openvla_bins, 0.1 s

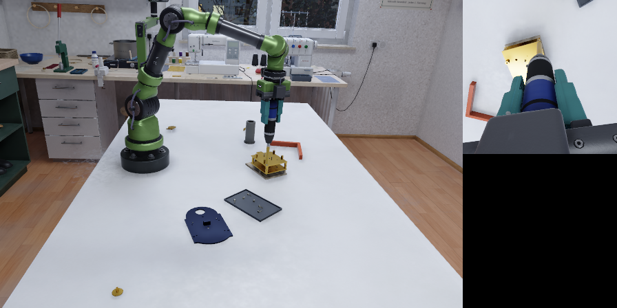R 125 -112 1145, -4 92 39, -90 13 -41, 35. Camera 571, 4 -91 -41

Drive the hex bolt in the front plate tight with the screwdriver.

128 128 129 128 128 128 1
